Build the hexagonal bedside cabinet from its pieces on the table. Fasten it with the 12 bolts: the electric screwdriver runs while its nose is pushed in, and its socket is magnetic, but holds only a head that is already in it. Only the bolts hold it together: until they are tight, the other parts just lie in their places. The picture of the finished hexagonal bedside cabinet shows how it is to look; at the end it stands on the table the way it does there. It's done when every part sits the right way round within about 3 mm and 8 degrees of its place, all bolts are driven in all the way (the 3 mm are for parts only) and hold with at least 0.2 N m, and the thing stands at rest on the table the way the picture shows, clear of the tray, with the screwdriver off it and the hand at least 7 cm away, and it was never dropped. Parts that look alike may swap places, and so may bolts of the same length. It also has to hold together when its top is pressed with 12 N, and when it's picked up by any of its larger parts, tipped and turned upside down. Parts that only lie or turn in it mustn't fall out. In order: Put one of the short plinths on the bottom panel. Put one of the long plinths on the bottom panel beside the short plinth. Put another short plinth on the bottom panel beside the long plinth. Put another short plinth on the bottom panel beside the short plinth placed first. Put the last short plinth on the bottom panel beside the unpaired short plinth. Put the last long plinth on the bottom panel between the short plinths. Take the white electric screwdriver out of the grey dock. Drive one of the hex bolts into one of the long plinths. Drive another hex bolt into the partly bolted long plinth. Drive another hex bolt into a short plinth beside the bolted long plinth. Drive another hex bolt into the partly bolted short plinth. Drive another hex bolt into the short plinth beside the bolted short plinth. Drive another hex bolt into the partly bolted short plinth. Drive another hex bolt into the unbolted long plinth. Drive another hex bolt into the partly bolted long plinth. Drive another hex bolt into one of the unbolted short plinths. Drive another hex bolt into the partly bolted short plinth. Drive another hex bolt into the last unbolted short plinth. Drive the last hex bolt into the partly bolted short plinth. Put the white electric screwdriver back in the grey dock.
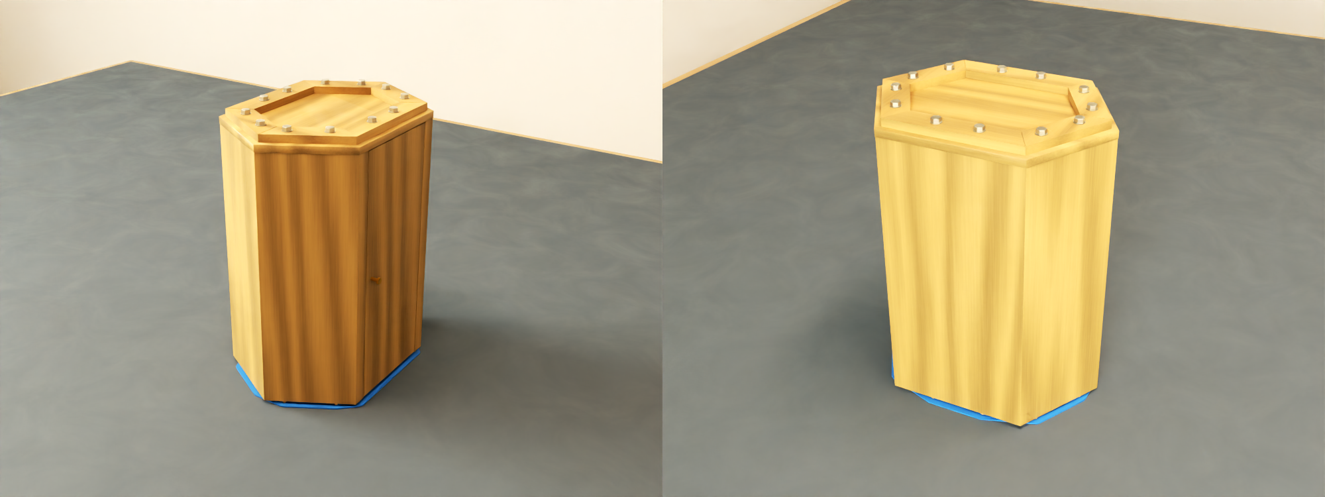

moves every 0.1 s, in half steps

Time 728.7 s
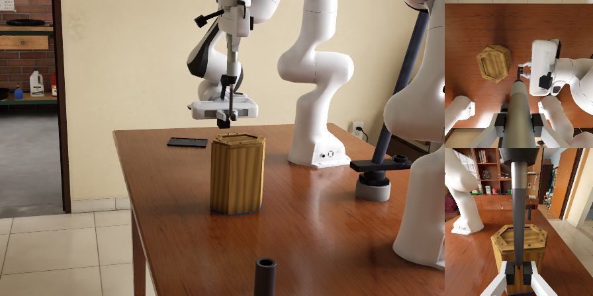C517 R509600648525509404403500475010e560496718 L508551649500600500475499597031e614500593

R500500500500500500497
R500500500500500500497
hold
hold
hold
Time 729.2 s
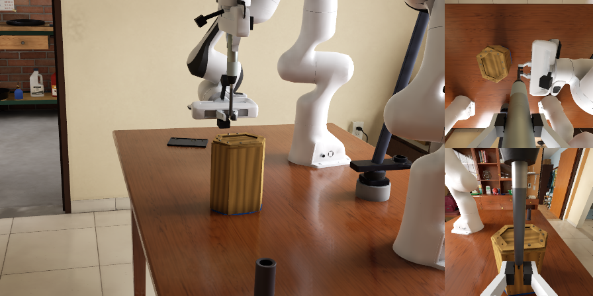C517 R509600648525509404403500475010e560496718 L508551649500600500475500597031e614500593

R500502504
R497502512 L500498500500500502500
R493504527502500500500 L500498496
R488504543504500500500 L503498488
R484508562510500501500 L510500477
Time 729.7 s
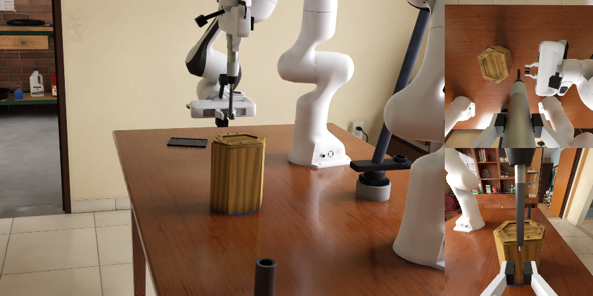C517 R507601655525511404403501475010e560496720 L508551647499600501475499597031e615499591

R480512580520500502500 L518504460
R479516591528502501500e512490599 L523510445e528482459
R483518590530502501500 L528512435498500498500
R487520588530502503500e523498586 L533506430
R483524592532502503500 L534504418
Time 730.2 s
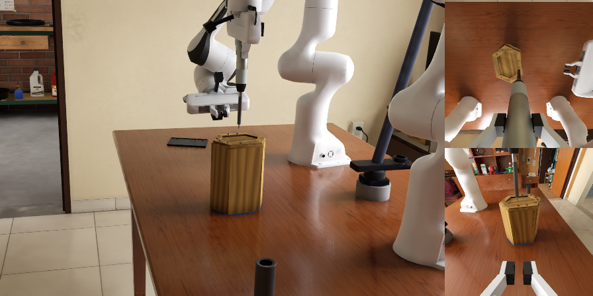C517 R503606679523534409403505477010e563494740 L515554631499600501475499597031e625496585

R480526597536502502500 L534506414
R478528601536502502500e526502544 L530506423
R480530602536504502500 L526504439498500500500
R482530604536504502500e522500518 L518502458
R484530604536504502500 L509500473
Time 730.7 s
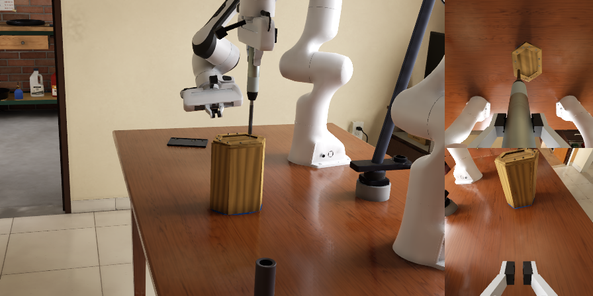C517 R498612703520558421402510482010e569495751 L521555616498600500475499597031e639498588

R484532602537504504500 L503498486
R482532600537504504500
R484534604537506504500
R487534608535506505500
R484534606535506505500
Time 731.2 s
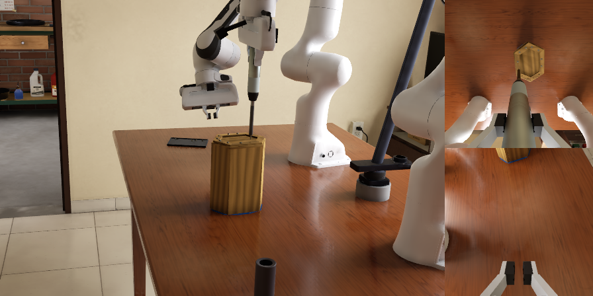C517 R494622733514582444401511491010e570495751 L521555614498600500475500597031e640499589

R480534601537506504500e471500475
R478536601537506504500
R476536605535506505500
R476538605535508507500e414516388
R478540601535508507500
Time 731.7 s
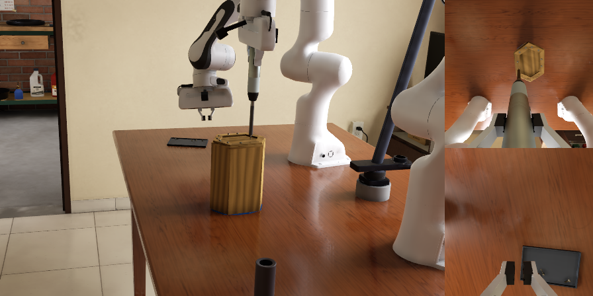C517 R489630758508594468400508499010e556496734 L521555614498600500475500597031e640499589

R480548597535508507500
R481552594535506507500e399562412
R488558584533506507500e401574417
R493562567529506507500e411580431
R496562543521506506500e427576449
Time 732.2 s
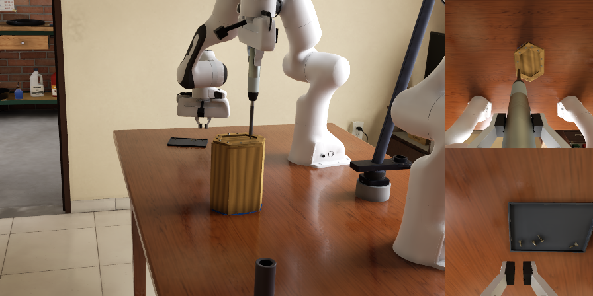C517 R485645781501600497400501507010e531512713 L521555614498600500475500597031e640499589

R498556522512504503500e444566461
R501542508
R500528502504500500500e478532480
R500514500
hold
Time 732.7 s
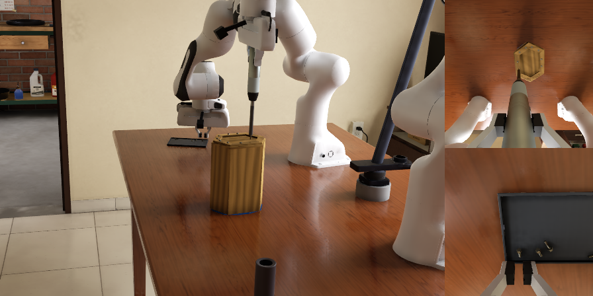C517 R485653783501600501400501509010e522523707 L521555614498600500475500597031e640499589

R500500500
hold
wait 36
R502500500
R506502501500496500500e497508490
R510504501e497512486
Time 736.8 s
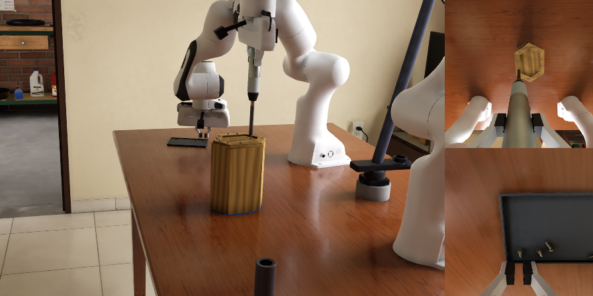C517 R486653783500600501400500508010e522523706 L521555614498600500475500597031e640499589

R512506501500496500500e496512484
R510506501500496500500e497512486
R506506499e494516484
R502506500e496516482
R500504500e496518482
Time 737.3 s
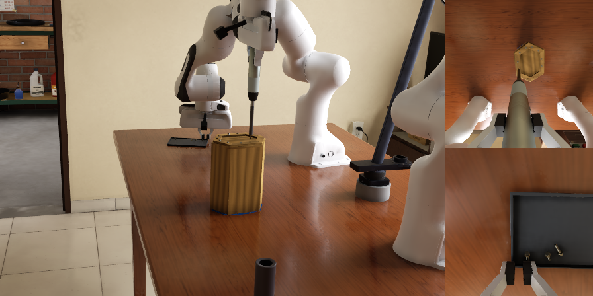C517 R488655783500600501400500504010e521527702 L521555614498600500475500597031e640499589

R500502500
R500502496
R499502494
R499500492
R499500492
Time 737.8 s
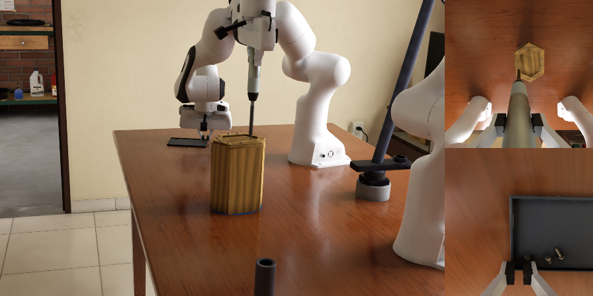C517 R488655782500600501400500505010e521528700 L521555614498600500475500597031e640499589

R499500492
R502500496
R500494500
R496492502
R490492501
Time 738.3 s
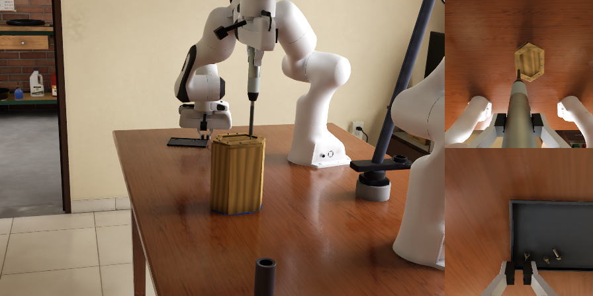C517 R487654781500600501400500505010e522528700 L521555614498600500475500597031e639499589

R486494501
R486496501
R490498501
hold
hold
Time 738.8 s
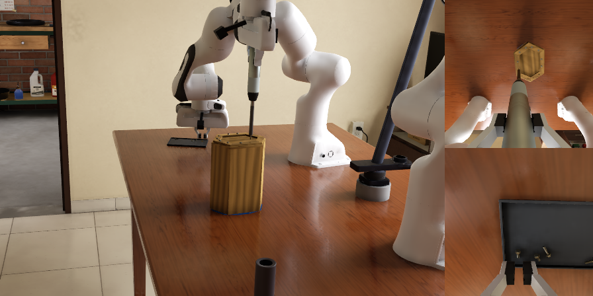C517 R485654781501600501400500505010e522528699 L521555614498600500475500597031e640499589

hold
hold
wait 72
R500502500500502500500 L500500500
R502506500500506500500 L500502498
R504510500500508500500 L500504498
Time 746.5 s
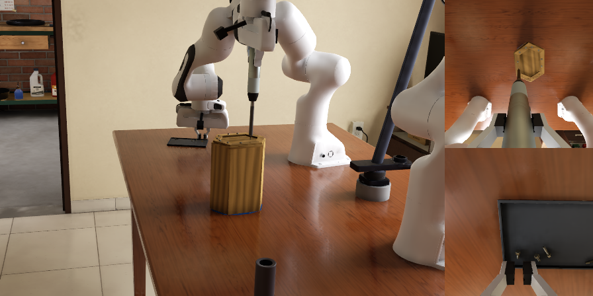C517 R485654781500600501400500507010e522528699 L521556614498600500475500597031e640499589

R502512500 L500506498
R500510500 L500506500e503504508
L500508500
R500502500 L498506500
L498504500
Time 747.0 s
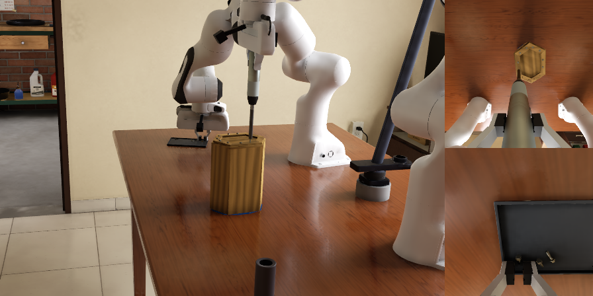C517 R485656781500600501400500509010e521530699 L521558613498600500475500597031e640499589

L498502500
hold
L500500500
hold
hold
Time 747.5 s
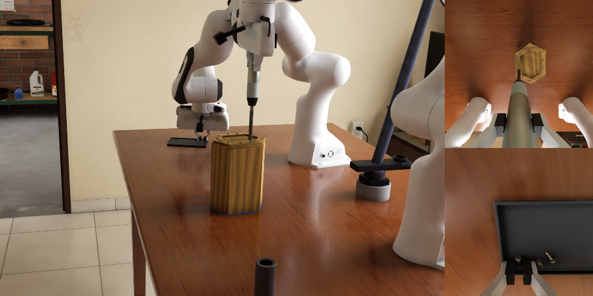C517 R485656781500600501400500509010e521530699 L521559613499600500475500597031e639499589

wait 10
L500500500
R498500498 L498504500
L498508500
R500500500500500500497 L500508500
L500508500
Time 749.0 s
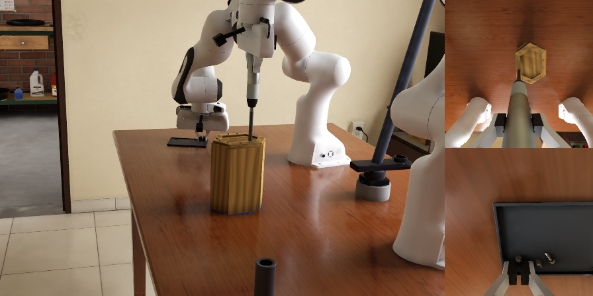C517 R485656781500600501400500509004e521530699 L521560613499600500475500597031e639499589

R500500500500502500497 L502508500
L500508500
R500500500 L500508500502500502500
hold
hold
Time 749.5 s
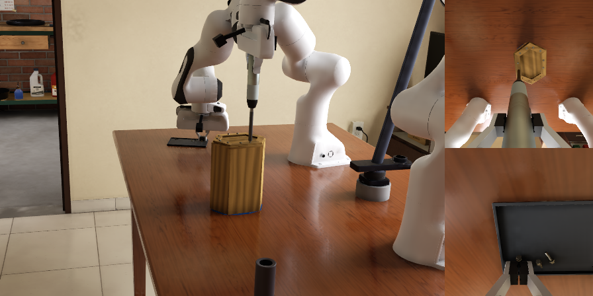C517 R485656781500600501400500509002e521530699 L521560613499600500475500597031e639499589

R500500500500500500507
L502506500
hold
hold
hold
